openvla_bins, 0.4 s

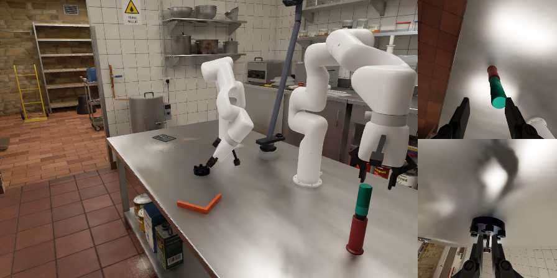R 15 110 1332, -57 68 47, -24 41 -88, 13. L 449 102 727, 2 95 31, -78 -18 60, 56. Camera 584, -2 -95 -31

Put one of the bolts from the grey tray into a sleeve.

129 128 128 128 128 128 0 128 128 128 128 128 128 162
